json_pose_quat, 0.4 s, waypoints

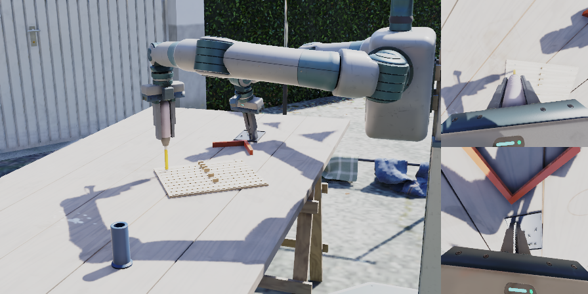R 594 -321 18, -10 -29 -95, 95 -32 0, 5. L 748 136 133, 0 0 -100, -62 -79 0, 35. Base. Camera -41 1696 618, 34 -89 -29, -94 -35 -2
{"right": {"position": [0.594, -0.321, 0.018], "rotation": [0.092, 0.802, 0.577, -0.127], "gripper": 0.005}, "left": {"position": [0.748, 0.136, 0.133], "rotation": [0.000, 0.945, -0.328, 0.000], "gripper": 0.035}, "base": [0.000, 0.000, 0.000]}

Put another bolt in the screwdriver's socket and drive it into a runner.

{"right": {"position": [0.594, -0.322, 0.015], "gripper": 0.009}, "left": {"position": [0.748, 0.137, 0.126], "gripper": 0.000}}
